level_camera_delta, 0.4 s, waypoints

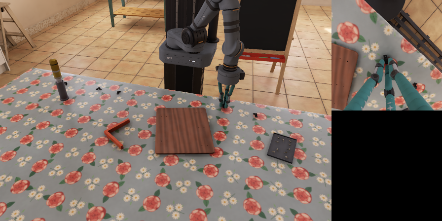R 282 742 1028, 0 100 0, 43 0 90, 14. Base. Camera 766, -1 60 80, 100 1 0

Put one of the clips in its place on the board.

R470464488500469500496
